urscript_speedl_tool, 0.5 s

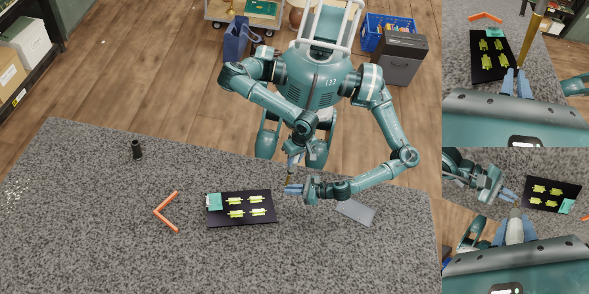R 298 1065 780, 0 100 0, -88 0 -48, 27. L 309 1253 777, -85 44 29, 32 0 95, 10. Base. Camera 1359, 3 79 62, 100 -3 0

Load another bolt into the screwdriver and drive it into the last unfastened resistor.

speedl(in_tool([0.000, 0.001, -0.018, 0.00, 0.00, 0.00]), a=5) # right
rq_move(255) # right
speedl(in_tool([0.000, 0.000, 0.000, 0.00, 0.00, 0.00]), a=5) # left
rq_move(232) # left
set_base([0.000, 0.000, 0.000])
